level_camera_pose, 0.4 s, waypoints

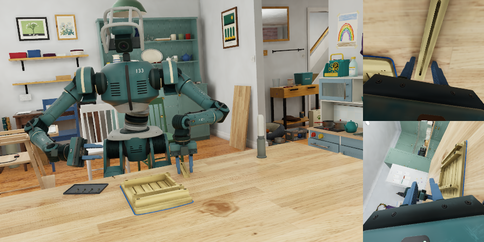R -337 287 1184, 94 -4 -33, -12 88 -45, 31. L -18 430 1324, 0 100 0, 99 0 13, 42. Base. Camera 447, -1 16 99, 100 8 0
R416572546594496467488588455031 L495608581500600500599500513042 B500500500

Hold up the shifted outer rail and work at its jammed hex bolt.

R416572546594497467487588454031 L496608577500600500599500513042
